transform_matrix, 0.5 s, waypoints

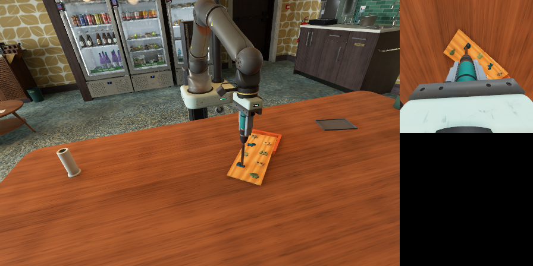R 677 15 163, 6 -4 -100, -100 -6 -6, 33. Base. Camera 1218 -241 522, -84 15 -53, 22 97 -8
matrix: 0.058 -0.996 0.062 0.677 -0.997 -0.060 -0.039 0.015 0.043 -0.060 -0.997 0.163; gripper: 0.033
base: 0.000 0.000 0.000

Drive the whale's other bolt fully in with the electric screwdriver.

matrix: 0.022 -0.954 0.299 0.639 -0.965 -0.098 -0.244 0.047 0.262 -0.284 -0.922 0.152; gripper: 0.023
